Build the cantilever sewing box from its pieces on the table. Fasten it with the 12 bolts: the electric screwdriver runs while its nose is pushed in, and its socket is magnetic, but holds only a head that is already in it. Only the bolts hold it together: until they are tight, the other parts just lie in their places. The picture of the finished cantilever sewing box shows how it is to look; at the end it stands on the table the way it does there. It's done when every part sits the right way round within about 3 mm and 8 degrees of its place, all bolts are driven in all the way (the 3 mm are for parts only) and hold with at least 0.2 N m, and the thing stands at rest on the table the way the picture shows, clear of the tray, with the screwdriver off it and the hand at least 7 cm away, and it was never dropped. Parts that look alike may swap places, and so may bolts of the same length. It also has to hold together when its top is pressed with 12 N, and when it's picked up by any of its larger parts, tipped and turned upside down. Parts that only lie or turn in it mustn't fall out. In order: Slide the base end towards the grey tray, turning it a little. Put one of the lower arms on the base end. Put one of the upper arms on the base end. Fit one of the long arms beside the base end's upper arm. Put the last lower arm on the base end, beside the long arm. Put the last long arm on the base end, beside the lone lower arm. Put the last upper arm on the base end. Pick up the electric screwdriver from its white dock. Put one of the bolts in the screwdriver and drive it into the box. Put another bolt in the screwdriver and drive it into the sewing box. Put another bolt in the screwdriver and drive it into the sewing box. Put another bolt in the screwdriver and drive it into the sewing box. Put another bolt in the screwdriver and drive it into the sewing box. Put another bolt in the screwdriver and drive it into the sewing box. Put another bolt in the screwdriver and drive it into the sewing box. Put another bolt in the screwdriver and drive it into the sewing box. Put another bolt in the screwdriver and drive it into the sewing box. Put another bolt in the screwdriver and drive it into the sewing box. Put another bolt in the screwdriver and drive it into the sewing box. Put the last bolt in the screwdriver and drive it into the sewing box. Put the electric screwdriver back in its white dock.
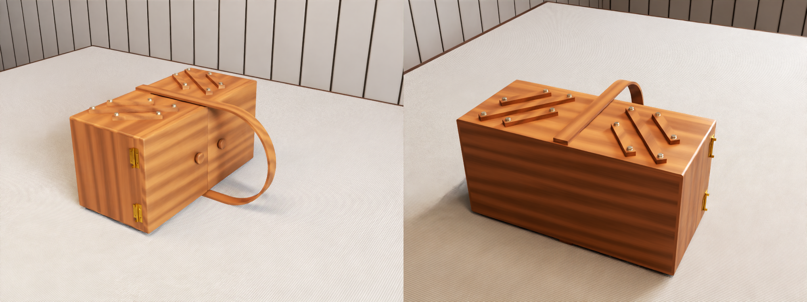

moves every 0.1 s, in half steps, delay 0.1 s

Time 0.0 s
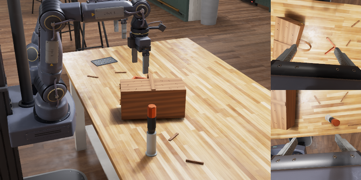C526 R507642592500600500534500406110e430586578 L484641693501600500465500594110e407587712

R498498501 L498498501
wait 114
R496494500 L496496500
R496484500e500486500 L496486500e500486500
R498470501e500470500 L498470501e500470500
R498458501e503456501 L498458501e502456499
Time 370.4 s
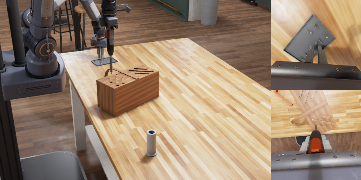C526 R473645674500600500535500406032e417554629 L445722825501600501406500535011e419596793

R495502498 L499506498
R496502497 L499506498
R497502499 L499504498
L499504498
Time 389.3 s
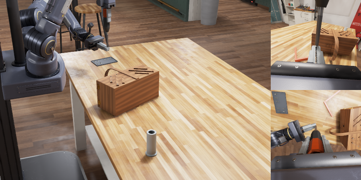C526 R463639747500600500566500425032e436564675 L464679747576518437436500423002e377617824

R498500496500466500500
R499498498500464500500
R499498498500464500500
R498498496503466501500
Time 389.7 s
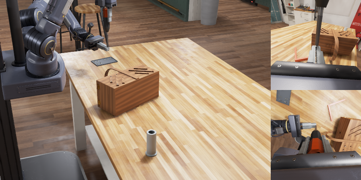C526 R463639747500600500584500446032e438564675 L464679747576518437436500423002e377617824

R496498497502466499500
R496498497500468500500 L499498498
R499496498501488502500
R499498498501510502500
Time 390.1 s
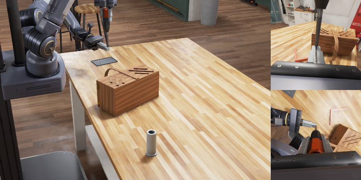C526 R463639747501600500595499469032e439565674 L464679747576517437436500423002e376617824

R498498496500512500500
hold
hold
hold
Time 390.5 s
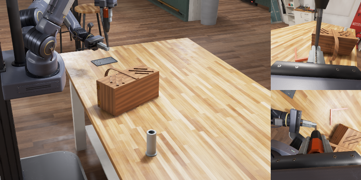C526 R463639747501600500594500465032e439565674 L464679747576518437436500423002e376617824

hold
hold
Re493498508
hold
hold
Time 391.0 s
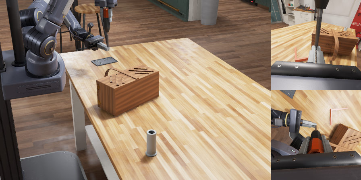C526 R463639747500600500593500465032e438565674 L464679747576518437436500423002e377617824

hold
L499498498500500500514
L499500498500500500509
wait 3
L498498496
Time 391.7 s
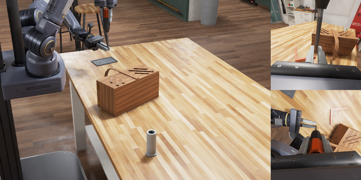C526 R463639747500600500594500465032e438564674 L464679747576517437436500423011e377617824

hold
hold
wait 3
L498504496
L498514496
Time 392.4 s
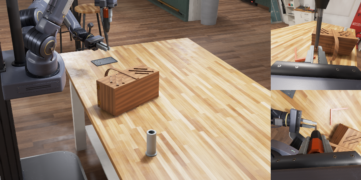C526 R463639747500600500594500465032e438564674 L464679747576518437436500423011e377617824

L498520496
L499520498
L499514498
hold
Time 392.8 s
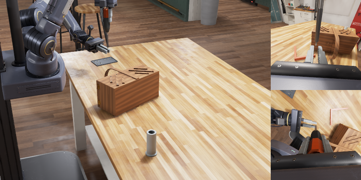C526 R463639747500600500594500465032e438564674 L464683747576517437436500423011e377621825

hold
hold
hold
hold
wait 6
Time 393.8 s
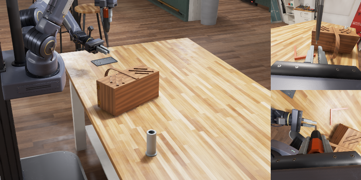C526 R463639747500600500594500465032e438564674 L464684747576518437436500423011e378622825

hold
hold
R501496488500506500500 L497500499510502497500
R506498477500514500500 L497504504523504492500
R512498453500520500500 L496508509543510487500
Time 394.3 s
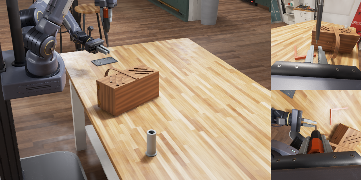C526 R463639747500600500593500463032e438564674 L463684747575519437435503424011e377621825

R518500427500526500500 L496514518560516482500
R523500411500528500500 L492518524568520480500
R525500406500528500500 L489520531568524480500
R527500402500528500500 L487522539568528480500
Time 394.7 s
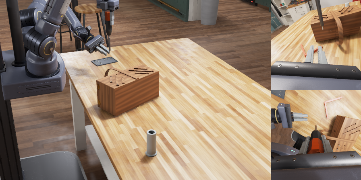C526 R467640733500600500585500447032e436560664 L463687752572535440430539440011e377612823

R527498400500526500500 L487522541568532482500
R527498402500524500500 L489522540566534483500
R529498401498526501500 L489522544564538484500
R527498402498526501500 L488524545562542485500
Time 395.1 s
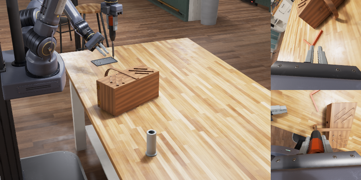C526 R474641712500600501572500431032e432557649 L460692761564555447430570487011e379600819

R527500402500524500500 L488526545561546488500
R527500402500524500500 L486526546558548490500
R527500402500526500500 L486526546556550491500
R527500405500526500500 L486526546554552494500
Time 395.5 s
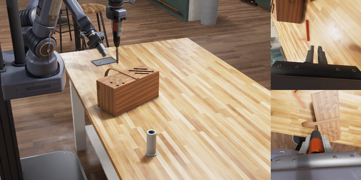C526 R480641690500600501557500418032e428556638 L458697772553572456442569543011e385590811

R527504405500526500500 L486526546552554495500
R527504405499526498500 L484526547550558496500
R523502411497522499500 L484524547547560500500
R517504425498514501500 L485524549545564504500
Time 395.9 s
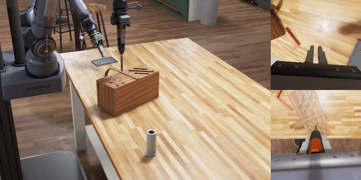C526 R487642670500600501540501408032e424555631 L455703782540585467473545585011e393585804

R513506448 L485524549541564505500
R508504473 L483526550539566506500
L485524549536566508500
L487524548532568510500
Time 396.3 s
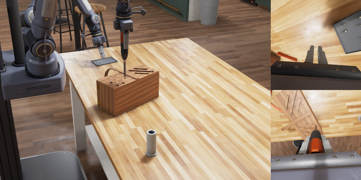C526 R490644658500600500534500406032e423556629 L452708793524595480519516597011e402583798

L486522541529566512500
L484524542526566516500
L483526545523566517500
L487530539515544512500
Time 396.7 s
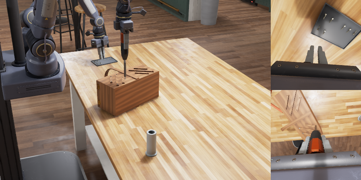C526 R490644658500600500534500406032e423556629 L449714803508600494565499576011e411586794

L489530531507518505500
L494520519
L497508508500500500500
hold
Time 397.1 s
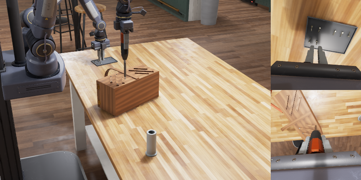C526 R490644658500600500534500406032e423556629 L447720810501600500580499560011e414592795

hold
hold
hold
hold
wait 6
